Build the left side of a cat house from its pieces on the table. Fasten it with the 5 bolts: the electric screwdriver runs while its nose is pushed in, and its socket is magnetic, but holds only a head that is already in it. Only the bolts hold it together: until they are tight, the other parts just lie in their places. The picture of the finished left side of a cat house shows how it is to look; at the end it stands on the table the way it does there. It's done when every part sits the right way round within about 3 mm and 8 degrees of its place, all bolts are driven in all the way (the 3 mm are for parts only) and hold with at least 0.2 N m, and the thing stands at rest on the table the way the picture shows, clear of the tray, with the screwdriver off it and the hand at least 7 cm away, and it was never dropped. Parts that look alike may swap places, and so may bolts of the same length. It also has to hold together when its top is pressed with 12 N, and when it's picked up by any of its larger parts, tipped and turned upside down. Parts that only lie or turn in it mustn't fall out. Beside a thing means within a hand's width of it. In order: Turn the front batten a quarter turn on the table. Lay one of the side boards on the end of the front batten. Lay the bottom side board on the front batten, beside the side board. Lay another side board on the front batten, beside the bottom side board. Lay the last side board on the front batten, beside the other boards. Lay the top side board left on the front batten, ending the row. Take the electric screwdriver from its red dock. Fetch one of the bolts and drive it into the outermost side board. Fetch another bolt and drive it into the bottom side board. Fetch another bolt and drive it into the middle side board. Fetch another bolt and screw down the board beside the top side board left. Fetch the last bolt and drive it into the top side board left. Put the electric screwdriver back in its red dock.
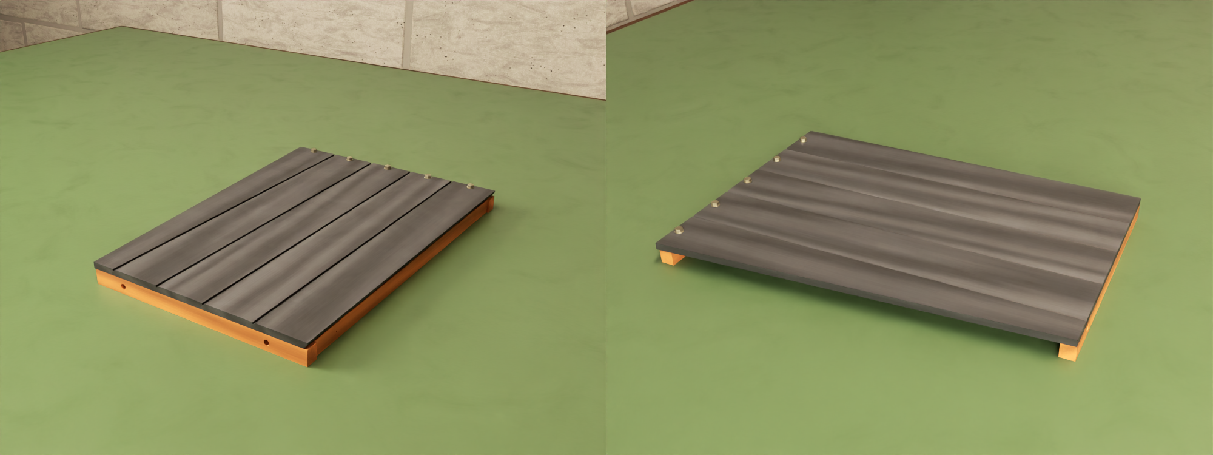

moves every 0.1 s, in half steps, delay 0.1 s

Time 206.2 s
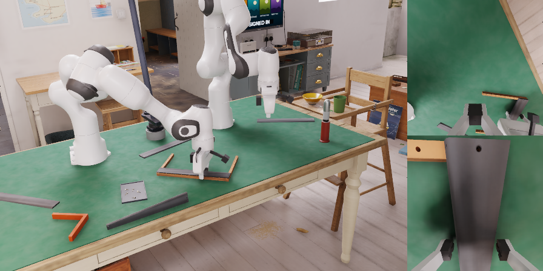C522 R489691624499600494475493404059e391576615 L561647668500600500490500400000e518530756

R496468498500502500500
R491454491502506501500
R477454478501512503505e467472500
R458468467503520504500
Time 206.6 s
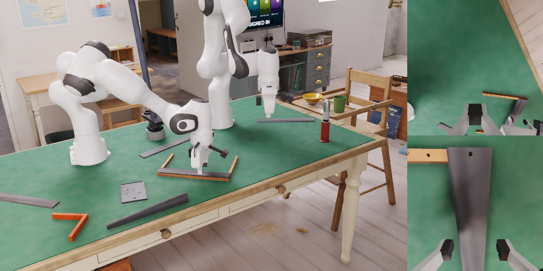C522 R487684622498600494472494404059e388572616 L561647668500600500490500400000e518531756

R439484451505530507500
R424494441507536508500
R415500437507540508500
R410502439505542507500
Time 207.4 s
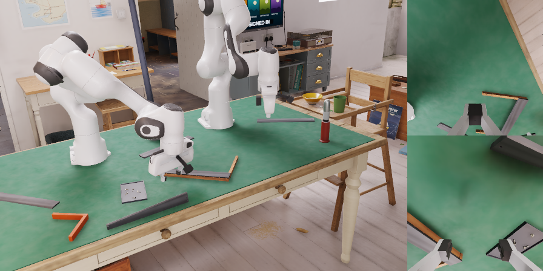C522 R455680599489599505427495432064e366562616 L561647668500600500490500400000e518531756

R402504450505542504500
R401500452503544504500
R400498458502544505500
R401498461502546505500e452480521
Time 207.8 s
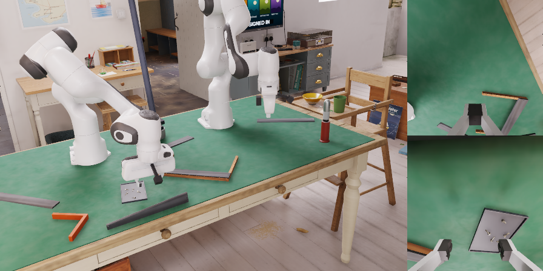C522 R434680589489599510409494458064e355557618 L561647668500600500490500400000e518531756

R399500465502546505500
R398500467500546504500
R399498469500546504500
R398500473500548504500
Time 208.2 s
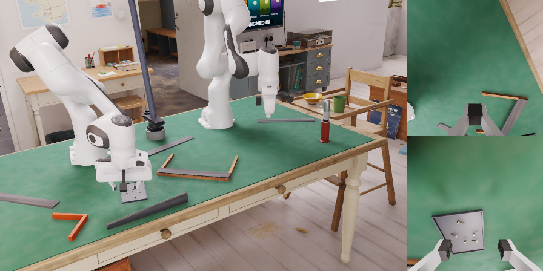C522 R413680581490598514401491492064e346553624 L561647668500600500490500400000e518531756

R398500477498548504500
R395500483498548504500
R394500489498548504500e466482533
R393502493498548504500
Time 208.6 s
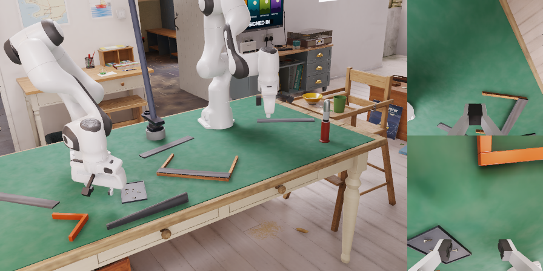C522 R391680577493598517404489527064e339548630 L561647668500600500490500400000e518531756

R393504495496548503500
R393502495496550503500
R393502501496550503500
R393502506496550505500
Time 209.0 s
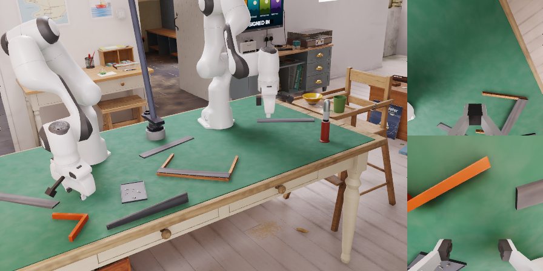C522 R368681576498599516421489560064e333545637 L561647668500600500490500400000e518530756

R393500510494550504500
R393498515494552504500
R393498519494552504500
R393498524494552504500
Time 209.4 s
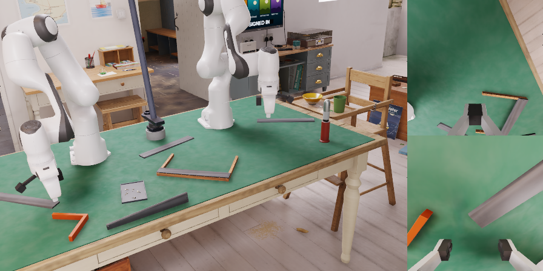C522 R345681578501599512450490586064e331542644 L561647668500600500490500400000e518530756

R396496532493552505500
R399496540493552505500
R401498543493552505500
R402500546494554504500
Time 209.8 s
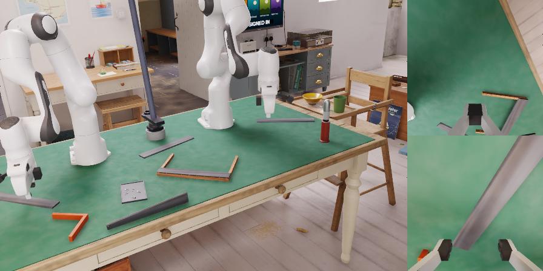C522 R323680585502600506487494599064e329539651 L561647668500600500490500400000e518530756

R412500544494550504500
R422500542494544504500
R441498534496534505500
R460498523498522504500
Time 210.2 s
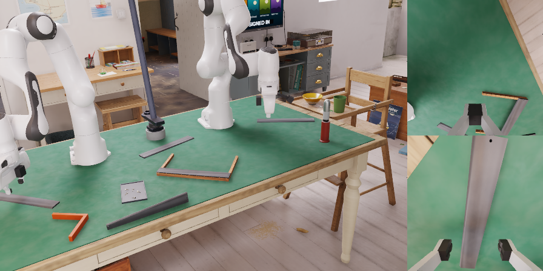C522 R305680594501600501522499597064e327538656 L561647668500600500490500400000e518530756

R479500512499512502500
hold
hold
R502500501
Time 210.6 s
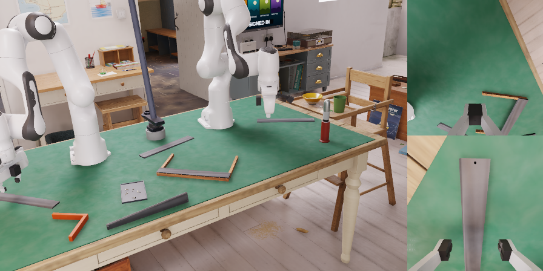C522 R301680597500600500530500595064e327538657 L561647668500600500490500400000e518530756

R500500500
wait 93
R497502501500500500492
R489504504
R474508508500502500500e478508505
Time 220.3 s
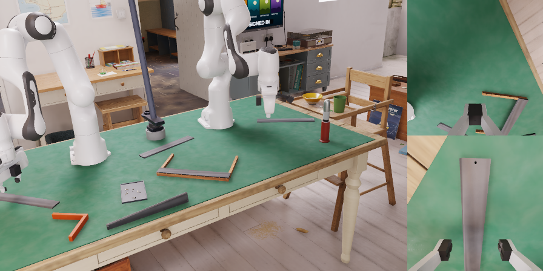C522 R301680597500600500530500595064e327538657 L561647668500600500490500400000e518530756

R452516512
R436522518500502500500
R425526522500502500500
R425526522499504502500
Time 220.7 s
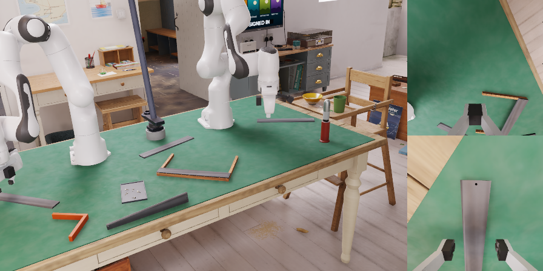C522 R292683599500600500531500595056e320541658 L561647668500600500490500400000e518530756

R437526521
R455524514500502500500
R477526507
R494526504
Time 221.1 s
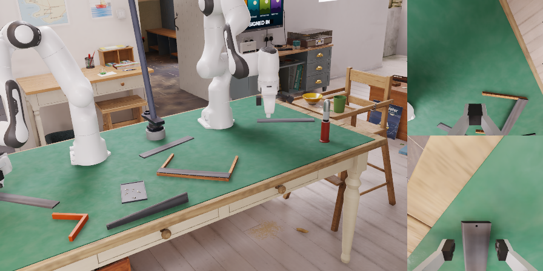C522 R278689603500600500533500595056e312546658 L561647668500600500490500400000e518530756

R500520500
R500512500
hold
R502504501
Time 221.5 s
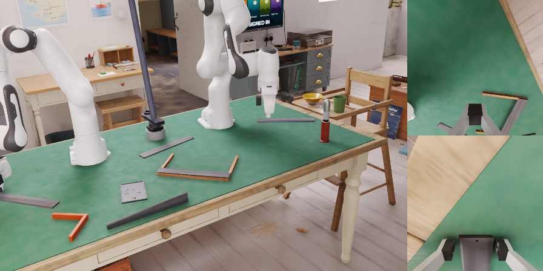C522 R277693604500600500533500594056e309549656 L561647668500600500490500400000e518531756

R500502500
hold
R500502500
hold
hold
R502504501
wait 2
R502506501
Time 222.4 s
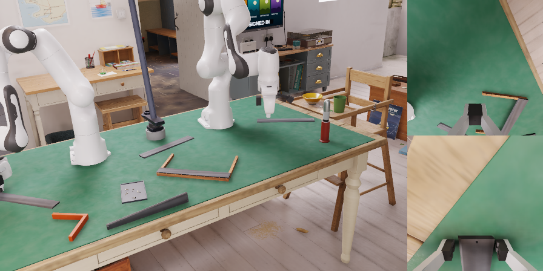C522 R278693603500600500533500594056e309549655 L561647668500600500490500400000e518530756

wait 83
R500504500
R500502500
hold
R499500502500500500497
hold
R499500502500500500497
hold
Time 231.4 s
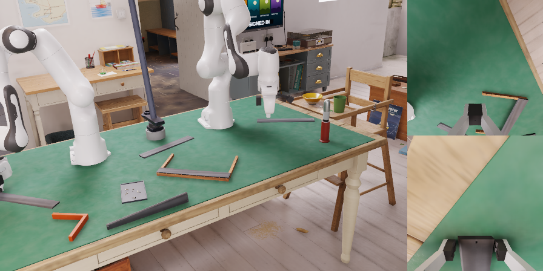C522 R277693604500600500533500594050e309549655 L561647668500600500490500400000e518530756

R500500500500500500497
hold
R500500500500500500497
hold
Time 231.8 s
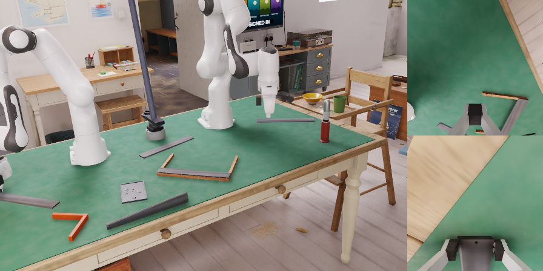C522 R277693604500600500533500594047e309549655 L561647668500600500490500400000e518530756

hold
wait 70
R508502497500498500500 L494504499496498505500
R518502495500494500500 L487510496489498510500
R532502489500488500500 L469516485483496516500
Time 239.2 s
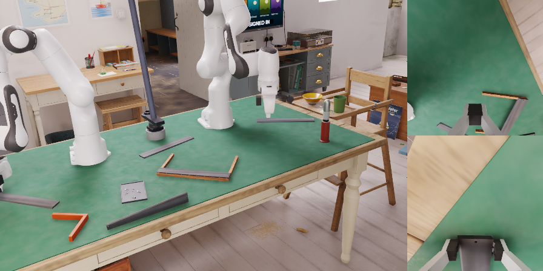C522 R278693604500600499532501595046e309549655 L561647668499600499491499400000e518530756

R541502484500484500500 L449520473482494523500
R548504479500480500500 L430520457483494525500
R550504480500480500500 L418516445487496523500
R551504482501480498500 L411510437491496518500
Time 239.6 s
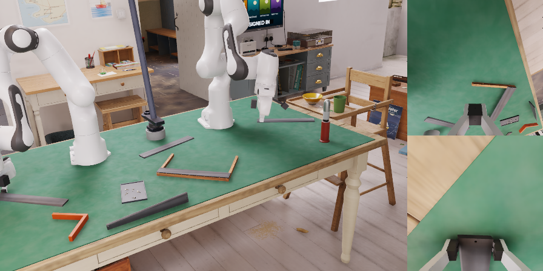C522 R285693601499600499522501597045e311548653 L551651663485598486495486401000e518531754

R550504484501480498500 L410506434495496515500
R550504484503480499500 L410504434496498513500
R553504483503480499500 L407504435496498513500
R553504483500482500500 L406504437497498512500
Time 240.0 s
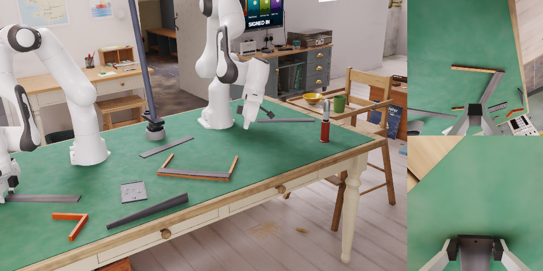C522 R295693597499600499508501600046e314547650 L532653649474595481500481402000e520533746

R553504483500482500500 L407504440497498510500
R553504483501482498500 L407504440497498510500
R551502482501482498500 L403504442497498510500
R545502486501484498500 L403506444499498511500
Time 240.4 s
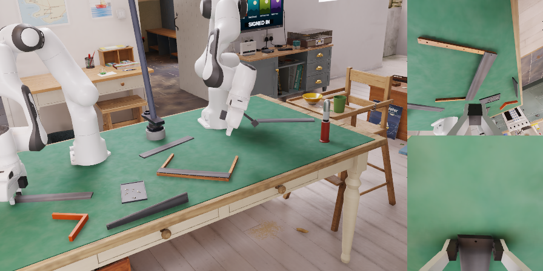C522 R305693593499600499496501600046e318547647 L513654636467592479503479402000e520537738

R534502490500488500500 L403508444499498511500
R518502495500492500500 L403508444498498508500
R508500497501496498515 L400508445498498508500
R502498501 L400510450500498509500
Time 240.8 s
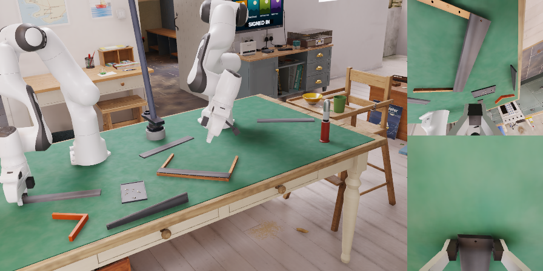C522 R312693591499600499487501599045e320546645 L492656624461589479507480402000e519542727

R502496501502500501521 L400514454500500509500
L398512458498500508500
R501498498500500500500 L397512461498498508500
R504500502 L395512465500498509500
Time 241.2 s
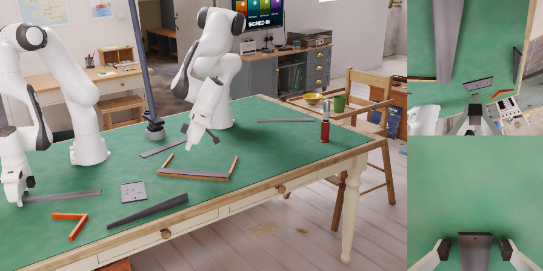C522 R313692591499600500487500599066e321546645 L471658614455587479509481402000e515550717

R513500502 L396516467500498509500e473544458
R530502503498500499500 L396518472500498509500
R546502507 L396518476501500507500
R558502508498500499500 L396520481501500507500
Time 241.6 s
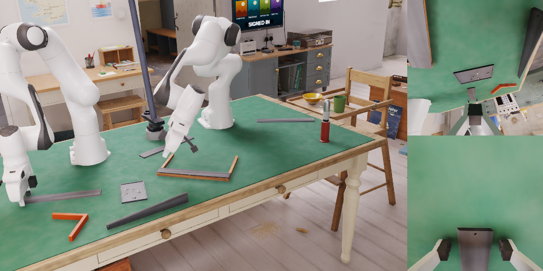C522 R316692591500600499487501599066e322546645 L449661607450584480511483402000e509559709

R565500507496500500500 L398522482501498507500
R565502507 L395526487500498509500
R561502507498498499500 L393524493500500509500
R548500507498498499500e519498489 L394526500501500507500
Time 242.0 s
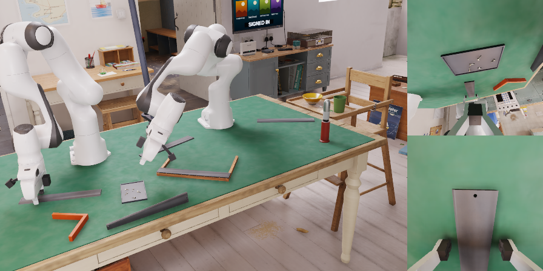C522 R329693593500600497487503599066e329544641 L426666603446582481512485402000e499569703

R532500507 L394526504501500507500
R514500502 L392530508501500507500
R506502501 L395532507501500507500
L395530510503500508500
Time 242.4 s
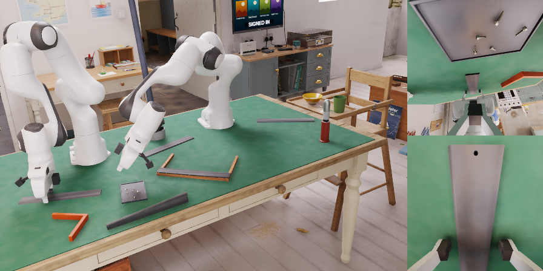C522 R336692594500600496487504599066e332544639 L404671604441579483513488402000e487581700

L402532510503498508500
L422538509
L449546509498500504500
L477542502
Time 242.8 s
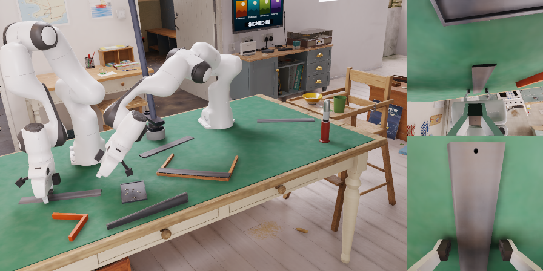C522 R336693594500600496487504599066e332544639 L383679606438577485514492401000e475595700

L491536500499500502500
L497520496
hold
L500500500
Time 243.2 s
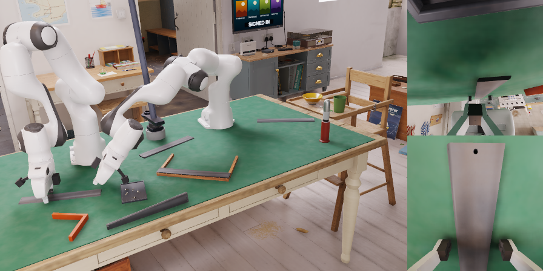C522 R336693594500600496487504599066e332544639 L380686606437576485513492401000e473603700

hold
hold
hold
hold
hold
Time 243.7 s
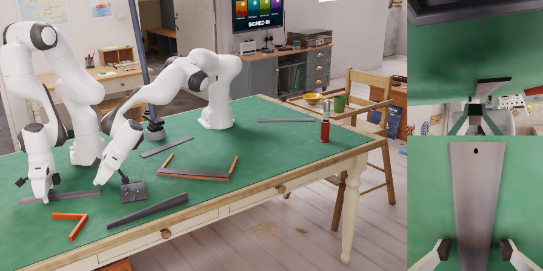C522 R336693594500600496487504599066e332544639 L380686606437576485513491401000e473603700

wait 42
R500500500500500500491
R499500497500502500500 L500506496
R501500494500504500500 L502512492500502500500
L502518492
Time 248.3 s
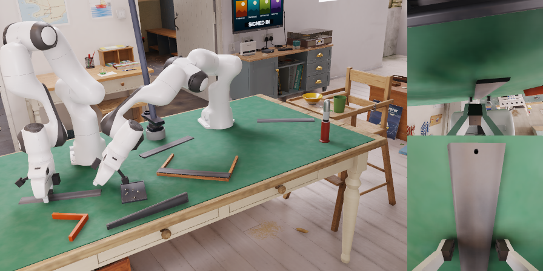C522 R336693594500600496488504599057e332544639 L380687606437576485513491401000e473604700

R501502498 L500514491500502500500
R500502500 L500512496500502500500
L501508498
R500502500
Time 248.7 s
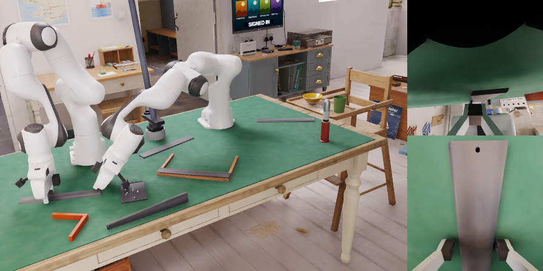C522 R336693594500600496488504599057e332545638 L380690604437576486512491401000e472609700

hold
hold
L500500500
R499504502
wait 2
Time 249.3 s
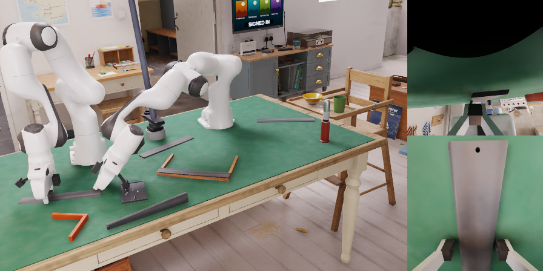C522 R336693594500600496488504599057e332545638 L380690604437576486512491401000e472609700

hold
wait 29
L500502500
L500504500
L498506499
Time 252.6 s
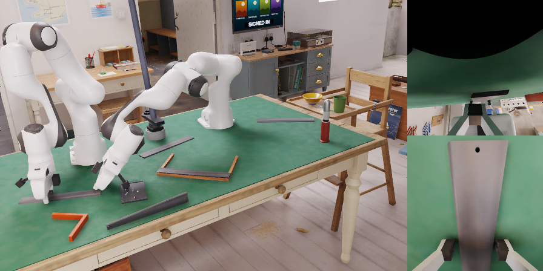C522 R336693594500600496488504599057e332545639 L380690604437576486512491401000e472609700

hold
L500502500
L501502498
L501504498
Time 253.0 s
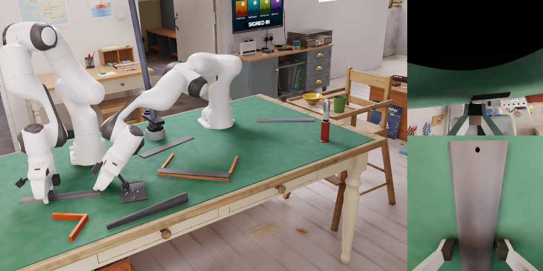C522 R336693594500600496488504599057e332545639 L380691604437576486512491401000e472610701

hold
L501506503
L502506505
L501506507
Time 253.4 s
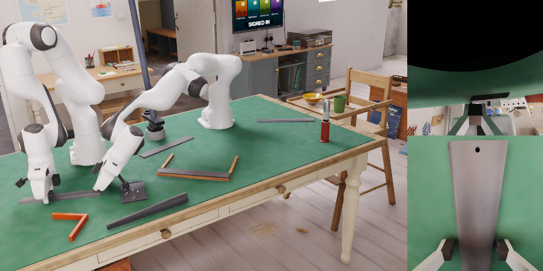C522 R336693594500600496488504599057e332545639 L380691604437576486512491401000e472610701

L501506507
L499506506
hold
hold
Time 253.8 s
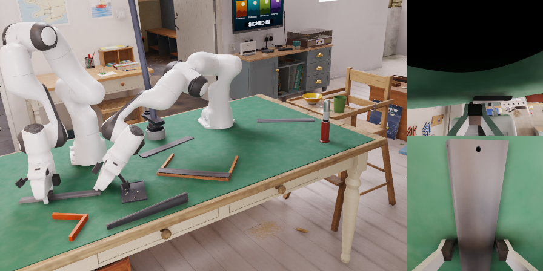C522 R336693594500600496488504599057e332545639 L380691605437576486512491401000e472609700

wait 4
L499506502
hold
hold
hold
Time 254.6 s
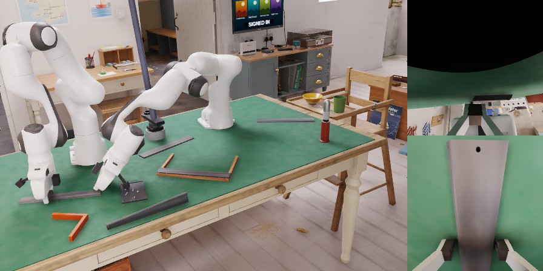C522 R336693594500600496488504599057e332545639 L380691605437576486512491401000e472609700

hold
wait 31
L500508504
L499508506
hold
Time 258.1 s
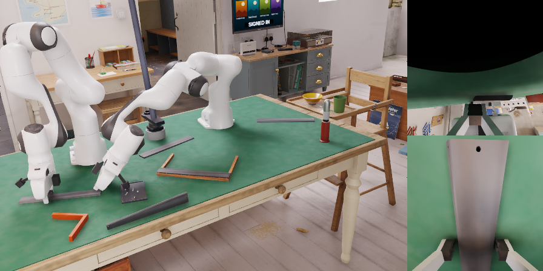C522 R336693594500600496488504599057e332545639 L380691605437576485512491401000e472609700

hold
hold
hold
hold
